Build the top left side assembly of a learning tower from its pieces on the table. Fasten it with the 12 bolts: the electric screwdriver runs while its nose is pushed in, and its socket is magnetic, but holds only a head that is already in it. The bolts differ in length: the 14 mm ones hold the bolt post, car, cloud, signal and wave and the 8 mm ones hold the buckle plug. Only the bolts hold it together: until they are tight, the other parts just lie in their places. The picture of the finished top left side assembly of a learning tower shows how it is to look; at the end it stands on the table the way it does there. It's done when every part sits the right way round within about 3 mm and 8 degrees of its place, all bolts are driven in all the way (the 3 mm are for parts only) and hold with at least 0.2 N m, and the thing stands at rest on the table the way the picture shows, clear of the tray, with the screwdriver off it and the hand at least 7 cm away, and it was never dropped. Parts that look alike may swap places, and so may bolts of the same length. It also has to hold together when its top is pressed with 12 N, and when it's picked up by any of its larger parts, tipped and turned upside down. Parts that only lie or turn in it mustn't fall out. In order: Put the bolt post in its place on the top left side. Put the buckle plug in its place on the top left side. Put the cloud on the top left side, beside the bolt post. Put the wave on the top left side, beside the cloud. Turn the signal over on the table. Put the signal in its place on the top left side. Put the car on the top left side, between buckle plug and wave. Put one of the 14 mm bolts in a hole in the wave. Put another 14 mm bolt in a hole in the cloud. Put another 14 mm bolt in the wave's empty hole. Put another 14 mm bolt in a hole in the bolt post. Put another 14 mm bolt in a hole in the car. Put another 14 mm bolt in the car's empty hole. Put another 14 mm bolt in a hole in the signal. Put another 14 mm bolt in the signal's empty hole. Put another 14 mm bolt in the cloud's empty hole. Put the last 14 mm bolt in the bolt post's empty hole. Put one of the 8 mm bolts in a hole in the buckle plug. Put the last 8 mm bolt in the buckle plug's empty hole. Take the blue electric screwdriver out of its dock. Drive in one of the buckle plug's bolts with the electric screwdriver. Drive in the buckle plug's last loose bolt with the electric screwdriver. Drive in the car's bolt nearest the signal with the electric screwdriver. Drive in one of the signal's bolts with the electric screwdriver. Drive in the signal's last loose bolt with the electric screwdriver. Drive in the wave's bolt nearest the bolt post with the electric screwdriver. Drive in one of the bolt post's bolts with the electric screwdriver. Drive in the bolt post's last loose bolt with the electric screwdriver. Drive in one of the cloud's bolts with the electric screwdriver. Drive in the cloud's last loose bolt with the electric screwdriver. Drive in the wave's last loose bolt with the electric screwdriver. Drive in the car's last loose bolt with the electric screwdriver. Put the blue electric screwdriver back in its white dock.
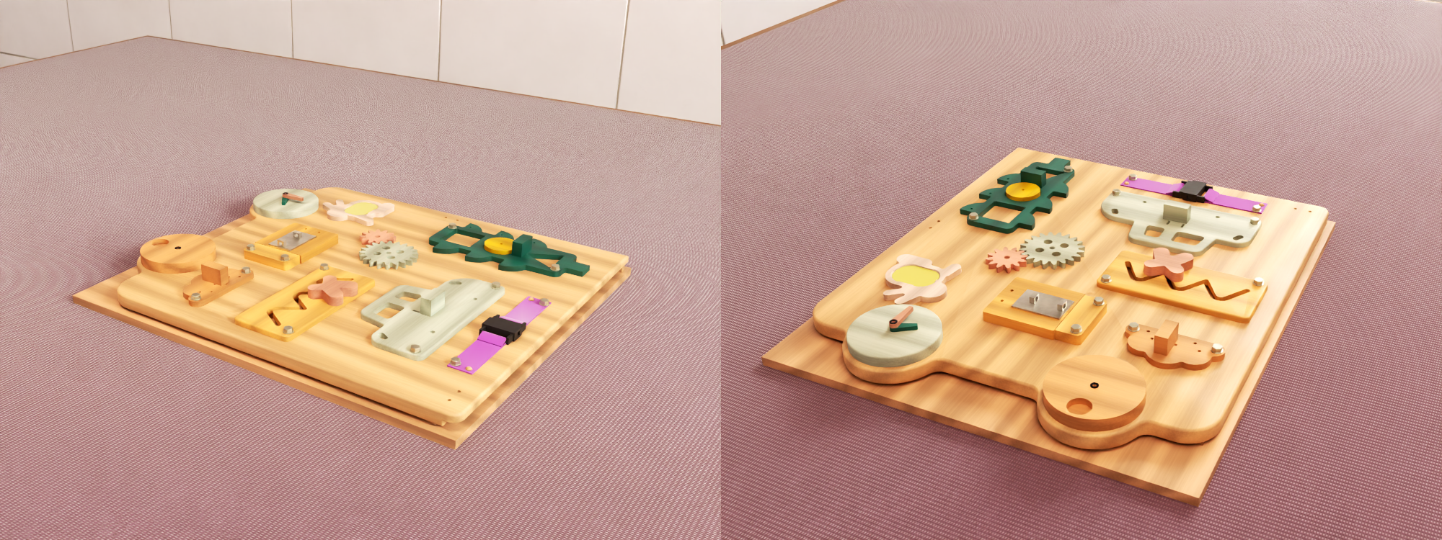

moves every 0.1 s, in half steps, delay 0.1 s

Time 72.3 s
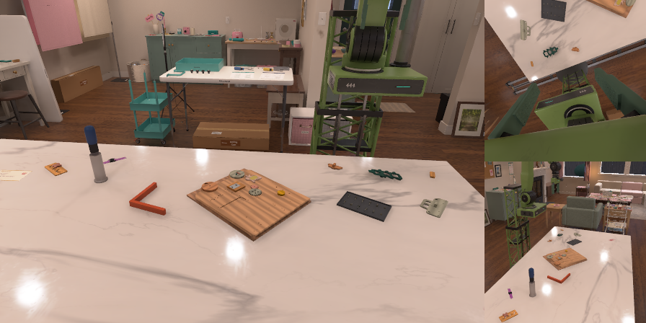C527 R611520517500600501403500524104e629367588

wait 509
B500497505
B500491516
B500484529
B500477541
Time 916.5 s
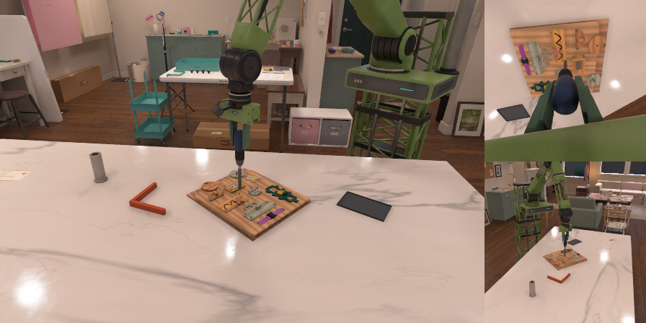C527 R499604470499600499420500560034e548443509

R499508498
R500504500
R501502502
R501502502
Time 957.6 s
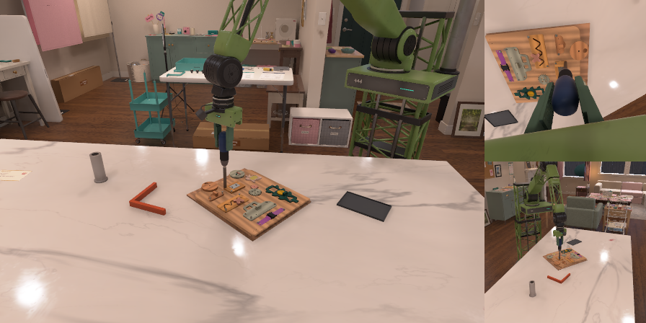C527 R487608480499600499420500560034e539448516

hold
hold
hold
hold
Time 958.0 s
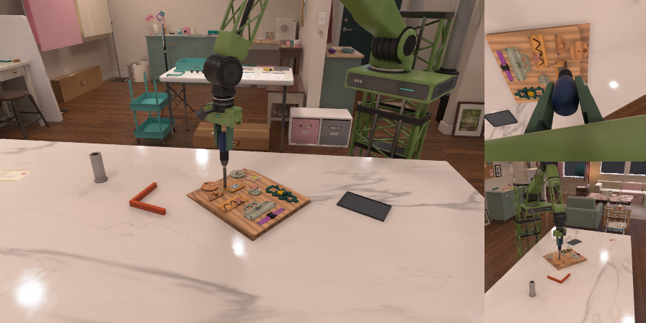C527 R487608480499600499420500560034e539448515

hold
hold
hold
hold
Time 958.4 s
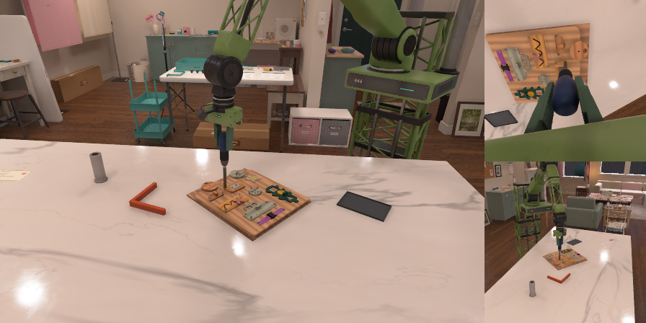C527 R487608480499600499420500560034e539448515

hold
hold
R500504500
R500498500
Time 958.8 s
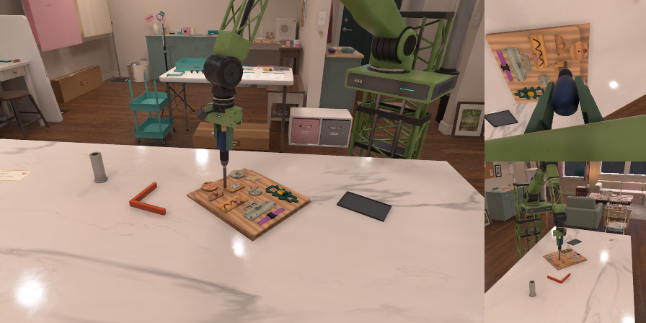C527 R487608480499600499420500560034e539448516

R500488500
R500476500
R498468494
R498466482
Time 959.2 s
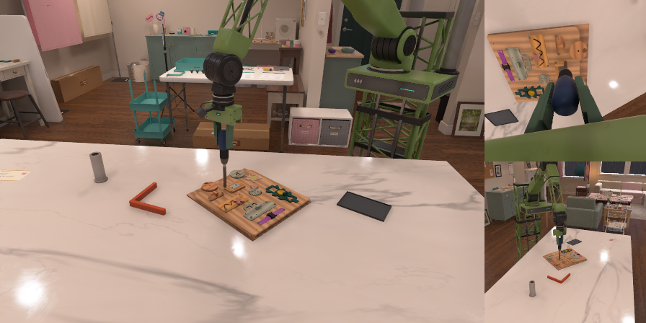C527 R487605480499600499420500560034e541445516

R495476472
R493486468
R495490472
R497492478
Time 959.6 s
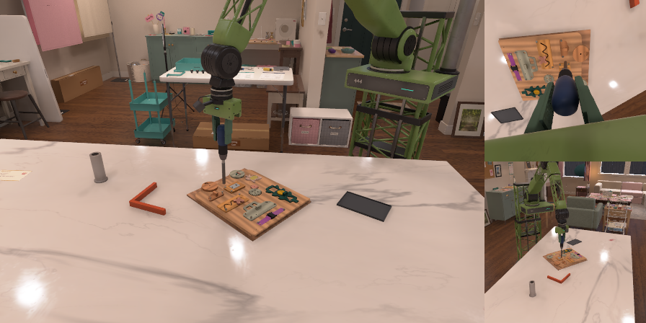C527 R486600474499600499420500560034e543444514

R497494485
hold
hold
hold
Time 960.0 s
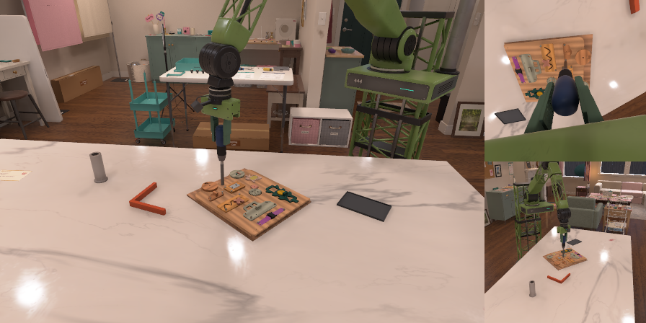C527 R485600471499600499420500560034e543445513

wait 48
R500502500
R500508500
R497516499
R497522499
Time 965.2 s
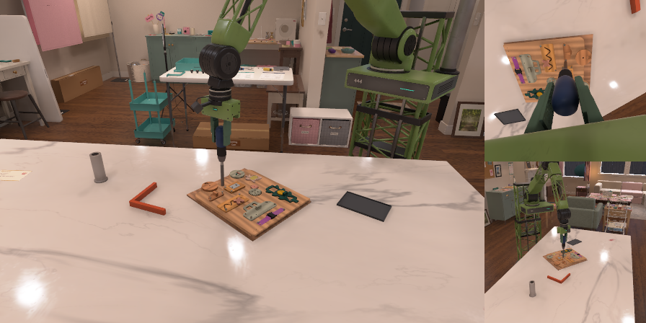C527 R485601471499600499420500560034e542446513

R498522501
R500514500
R500508500
R500506500
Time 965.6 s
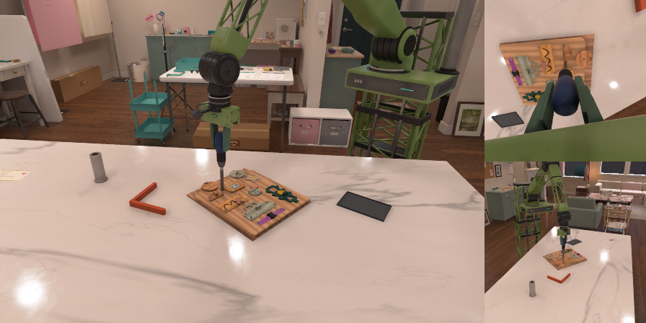C527 R485605471499600499420500560034e541449512

R500504500
R500504500
R500504500
hold
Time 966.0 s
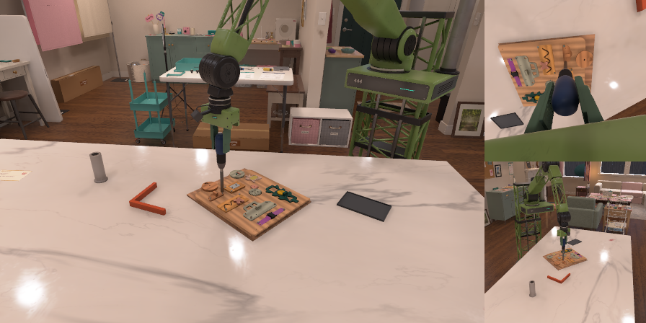C527 R485607471499600499420500560034e540450511

R500502500
R502502499
R502504499
R500508500
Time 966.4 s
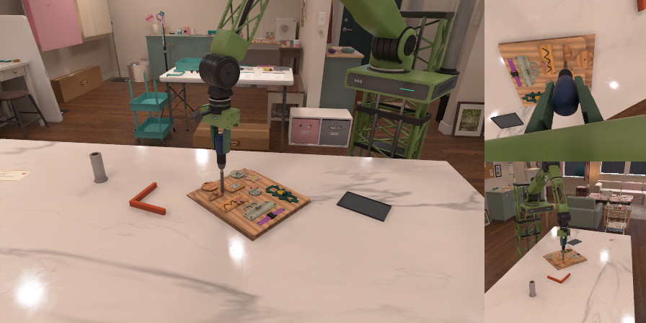C527 R485607471499600499420500560034e540450511

R500510500
hold
R502506499
R500508500
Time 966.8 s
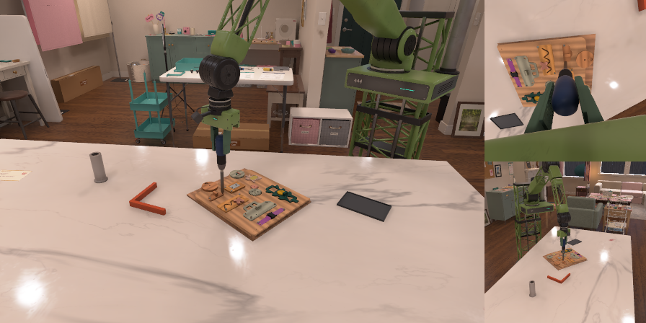C527 R485607471499600499420500560034e540450511

hold
hold
hold
R502508499
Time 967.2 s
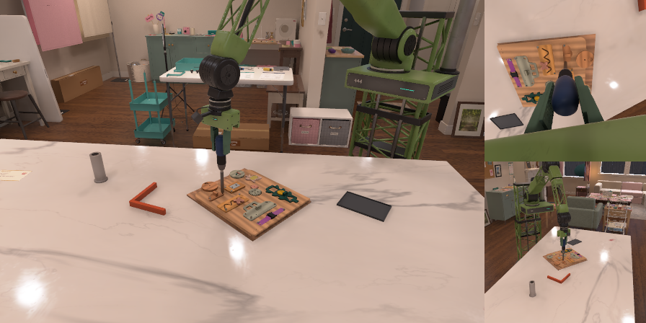C527 R485608471499600499420500560034e540450511

hold
R502508499
R500508500
hold
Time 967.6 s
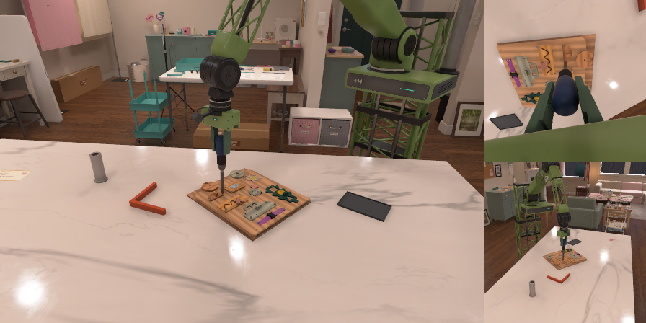C527 R485608471499600499420499560034e540450511

hold
R503510501
hold
hold
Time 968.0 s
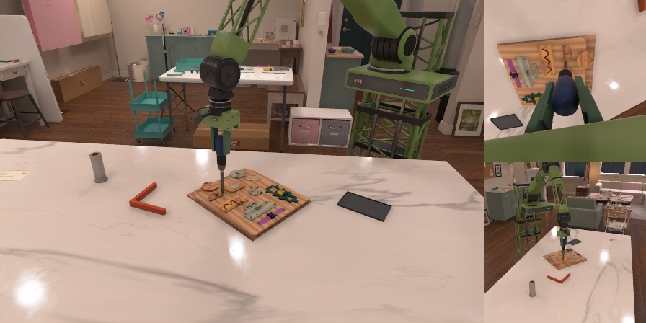C527 R485608471498600499420499560034e540450511

hold
hold
hold
hold
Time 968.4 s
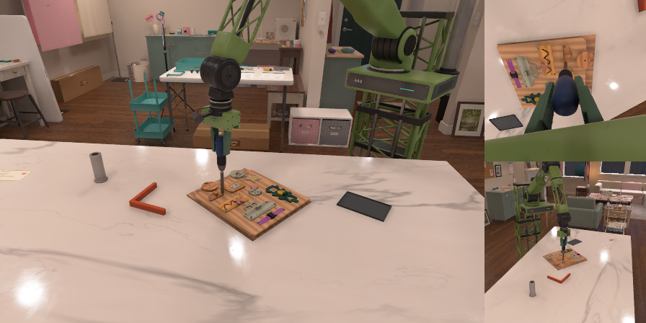C527 R485608471498600499420499560034e540450511

R501510502
hold
hold
hold
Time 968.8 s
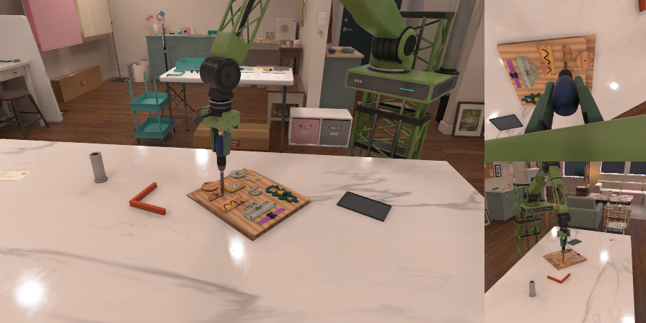C527 R485608471499600498420500560034e540451511

hold
hold
hold
hold
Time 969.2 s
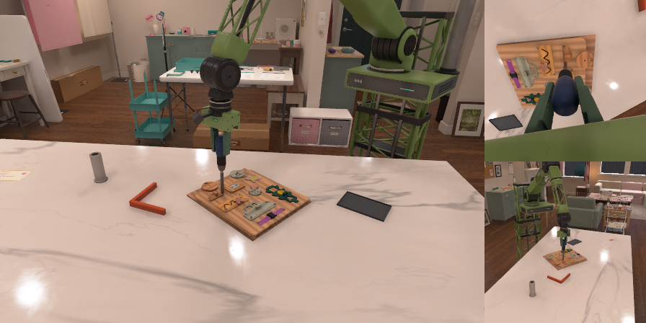C527 R485608471498600499420499560034e540451511

R502510499
hold
hold
R501508502
